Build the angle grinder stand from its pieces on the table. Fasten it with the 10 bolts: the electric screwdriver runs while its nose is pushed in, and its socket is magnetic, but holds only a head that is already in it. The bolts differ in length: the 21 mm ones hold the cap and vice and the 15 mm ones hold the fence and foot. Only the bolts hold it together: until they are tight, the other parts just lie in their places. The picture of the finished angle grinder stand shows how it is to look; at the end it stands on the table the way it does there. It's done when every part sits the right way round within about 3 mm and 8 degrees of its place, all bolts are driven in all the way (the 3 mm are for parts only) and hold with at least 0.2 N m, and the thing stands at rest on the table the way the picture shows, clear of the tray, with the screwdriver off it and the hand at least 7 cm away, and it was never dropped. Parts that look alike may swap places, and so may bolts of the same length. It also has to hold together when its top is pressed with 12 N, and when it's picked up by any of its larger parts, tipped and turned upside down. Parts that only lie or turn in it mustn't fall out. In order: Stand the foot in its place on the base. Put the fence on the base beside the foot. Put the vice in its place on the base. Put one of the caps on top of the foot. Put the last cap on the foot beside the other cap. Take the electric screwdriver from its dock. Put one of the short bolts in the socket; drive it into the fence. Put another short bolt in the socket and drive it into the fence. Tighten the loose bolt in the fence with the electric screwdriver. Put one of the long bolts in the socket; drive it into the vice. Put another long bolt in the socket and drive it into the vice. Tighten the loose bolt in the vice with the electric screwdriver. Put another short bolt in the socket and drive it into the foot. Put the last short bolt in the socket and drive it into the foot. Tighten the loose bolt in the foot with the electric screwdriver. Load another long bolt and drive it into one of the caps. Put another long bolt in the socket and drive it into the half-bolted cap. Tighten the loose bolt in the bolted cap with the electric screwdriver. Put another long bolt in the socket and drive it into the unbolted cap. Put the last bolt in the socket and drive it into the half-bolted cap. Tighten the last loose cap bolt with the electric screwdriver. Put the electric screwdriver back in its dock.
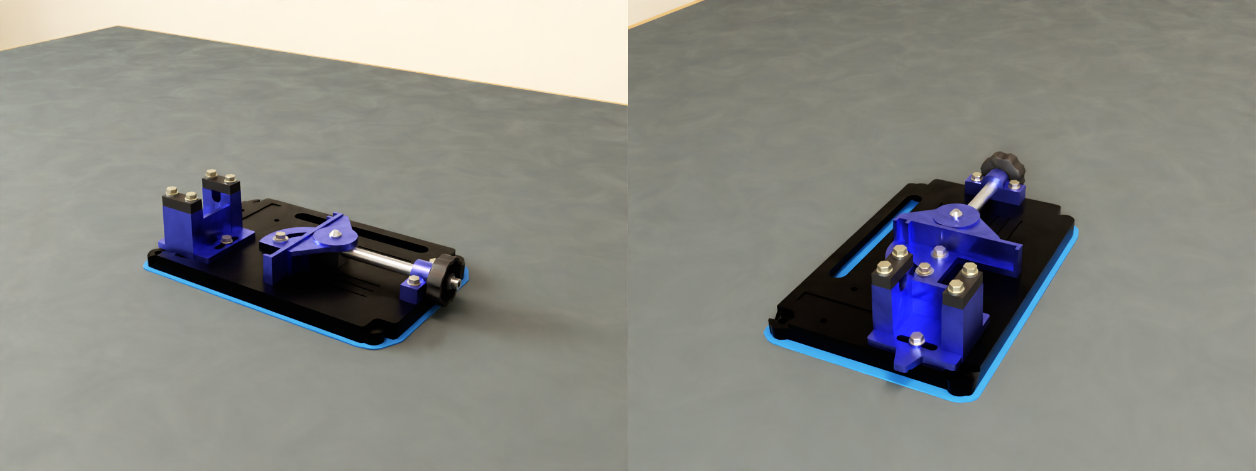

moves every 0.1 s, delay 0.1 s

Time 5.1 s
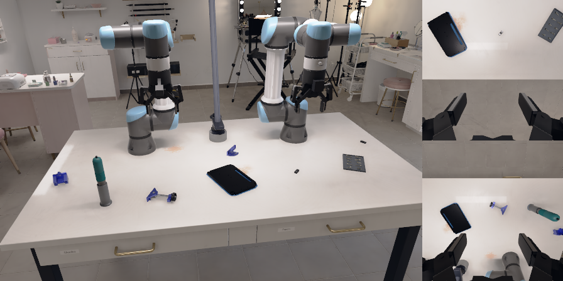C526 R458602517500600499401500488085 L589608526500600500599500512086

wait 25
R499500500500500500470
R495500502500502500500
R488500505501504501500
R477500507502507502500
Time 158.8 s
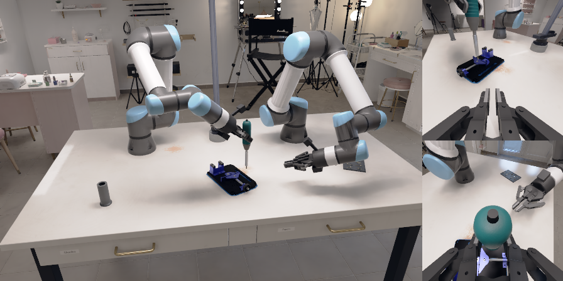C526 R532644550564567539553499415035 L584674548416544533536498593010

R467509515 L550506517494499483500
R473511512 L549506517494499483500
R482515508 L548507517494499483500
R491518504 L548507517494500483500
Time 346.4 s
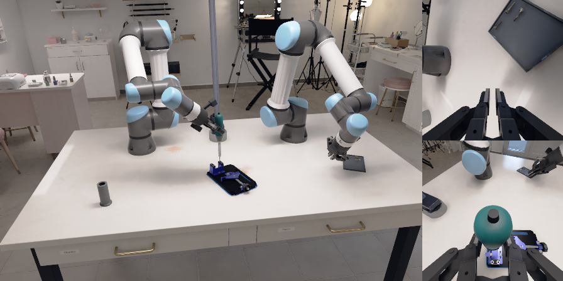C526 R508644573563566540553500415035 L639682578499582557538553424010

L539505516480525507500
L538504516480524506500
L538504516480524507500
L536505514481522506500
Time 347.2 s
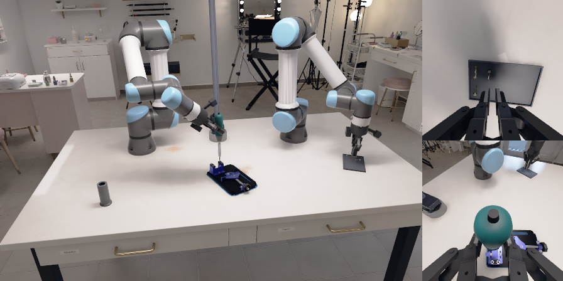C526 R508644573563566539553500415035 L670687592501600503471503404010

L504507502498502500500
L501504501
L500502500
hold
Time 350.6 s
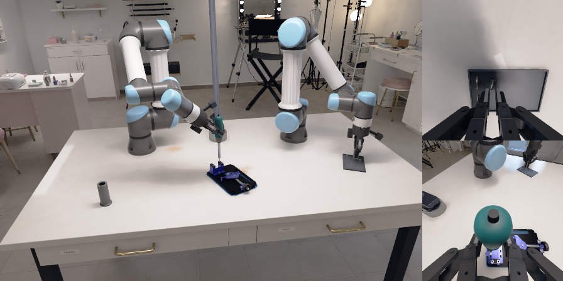C526 R507646573563567539553500415035 L672690593501600500468500405010

R500502500
R500502500
R500502500
R500502500
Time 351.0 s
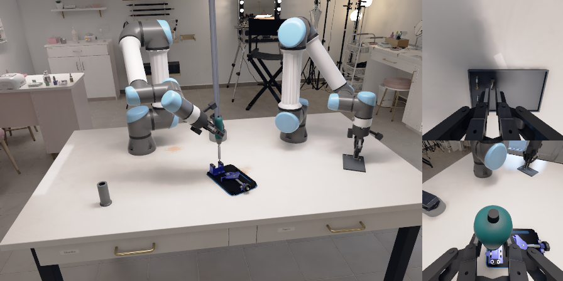C526 R507648573563567539553500415035 L672690593501600500468500405010

R500502500
R499502500
R499502500
R499502500
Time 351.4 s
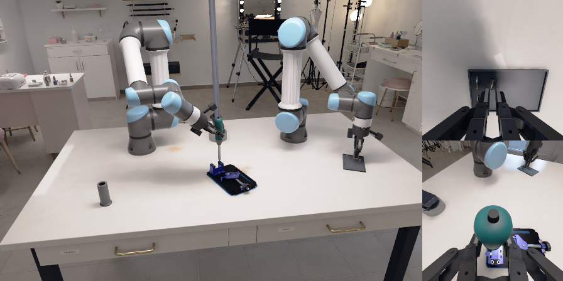C526 R507648573564566540553500415035 L672690593501600500468500405010

R500499500500500500500
hold
hold
hold
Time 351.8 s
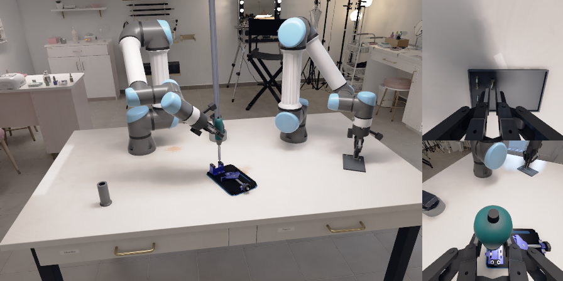C526 R507649573564566540553500415035 L672690593501600500468500405010

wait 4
R499500500
R499502500
R499504500500500501500
R500505500
R500503500
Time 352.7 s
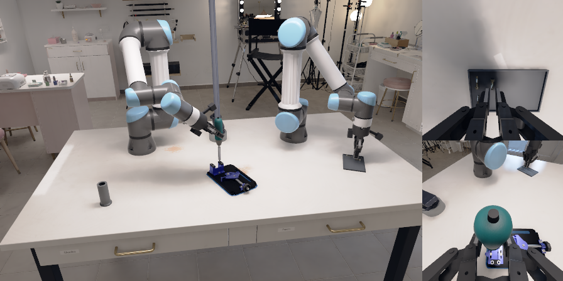C526 R507649573564566540553500415035 L672690593501600500468500405010

hold
R499503500
R499504500
hold
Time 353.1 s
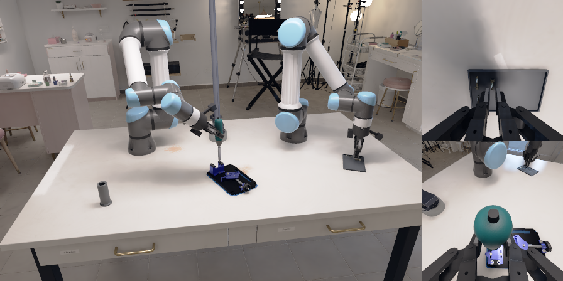C526 R507649572564566540553500415035 L672690593501600500468500405010

hold
R500503500
hold
hold
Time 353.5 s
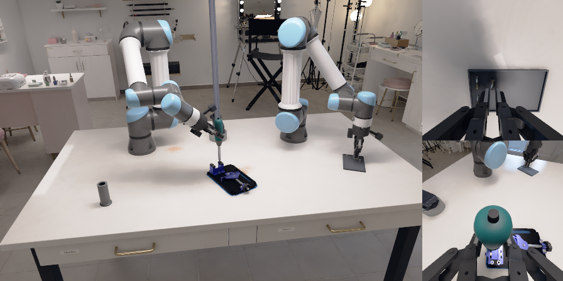C526 R507650572564566540553500415035 L672690593501600500468500405010

R499503501
hold
hold
hold
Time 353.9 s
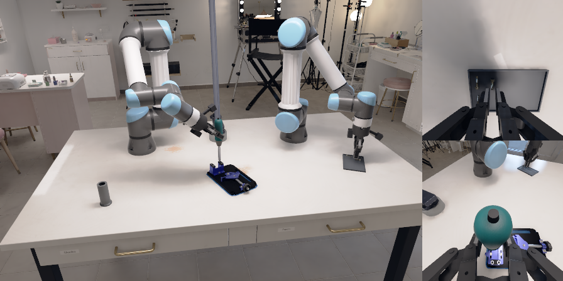C526 R507650573564566540553500415035 L672690593501600500468500405010

R500503500
hold
hold
hold
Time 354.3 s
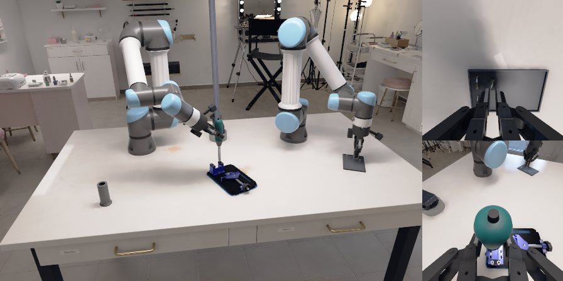C526 R507650573564566540553500415035 L672690593501600500468500405010

hold
hold
hold
hold
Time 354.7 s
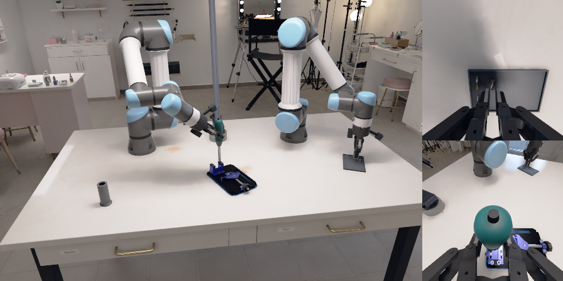C526 R507650573564566540553500415035 L672690593501600500468500405010

hold
hold
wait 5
L501501500
L502502499
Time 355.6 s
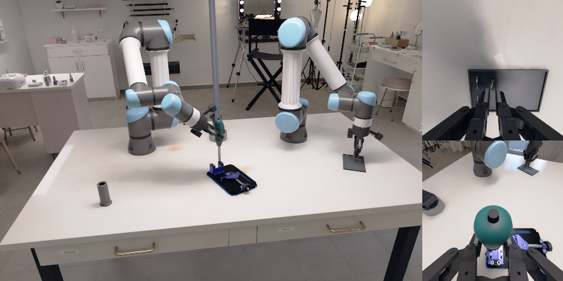C526 R507650573564566540553500415035 L672690593501600500468500405010

L503502499500501500500
L504503499
L503504499
L502504499
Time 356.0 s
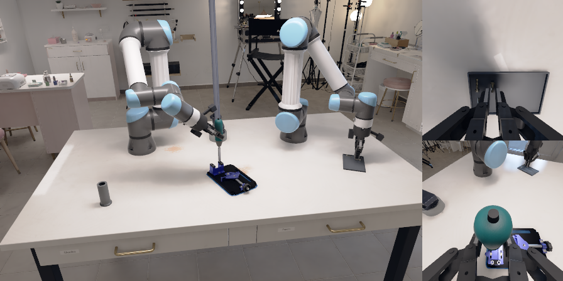C526 R507650573564566540553500415035 L673691592500600500467500406010

L501504499
L500504500
L499505500
L500504500
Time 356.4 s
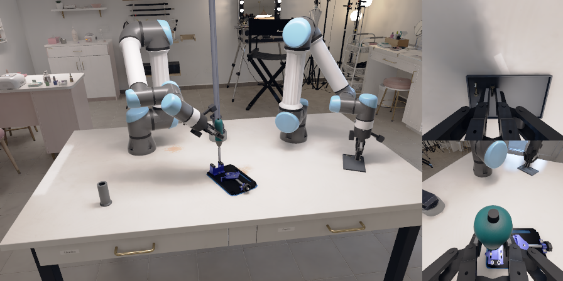C526 R507650573564566540553500415035 L674693592501600500467500406010

L500503500
L500503501
R500499500500500500500 L500500500
hold
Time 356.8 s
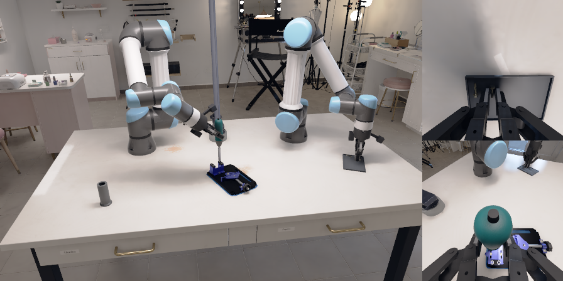C526 R507650573564566540553500415035 L674693592500600500467500406010

hold
hold
hold
hold
L500500500500500500495
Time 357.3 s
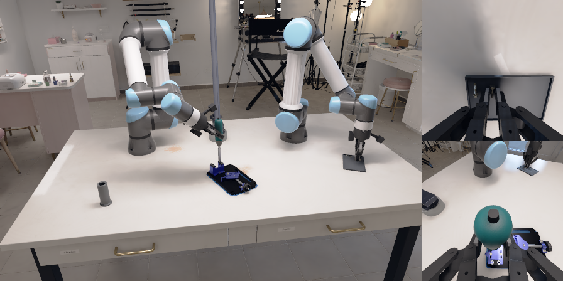C526 R507650573564566540553500415035 L674693592501600500467500406010

L500500500500500500495
L500500500500500500494
hold
hold
